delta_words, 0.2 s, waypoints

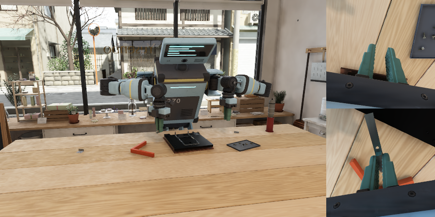R -23 347 1094, 0 100 1, 78 1 -63, 8. L 368 320 1214, 0 100 -1, 25 -1 -97, 19. Base. Camera 1201, 0 21 98, 100 1 0

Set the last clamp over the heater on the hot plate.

R right 50 near 7 cw 13 close 8 L right 40 up 3 away 9 tipaway 0
